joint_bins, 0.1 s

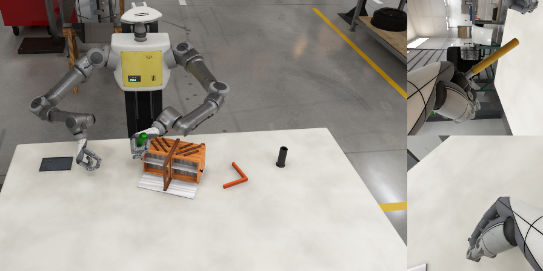R joints 26 54 -33 122 39 -69 128, 645 -227 84, 29 76 -58, 62 -61 -49, 0, tips 19 46 122, 19 58 124, 7 47 74, -11 44 67. L joints 77 37 -64 67 -78 23 103, 820 -41 257, 79 -19 -58, 8 97 -22, 0, tips 23 -65 115, 22 -42 71, 6 -40 72, -10 -38 65. Torso joints 632. Base. Camera 2077 -6 1333, -78 15 -60, 15 99 5

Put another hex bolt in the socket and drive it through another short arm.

132 123 128 120 136 138 121 1 128 128 128 128 128 128 128 128 128 128 128 128 131 115 129 104 136 133 132 0 128 128 128 128 128 128 128 128 128 128 128 128 128 128 128 128
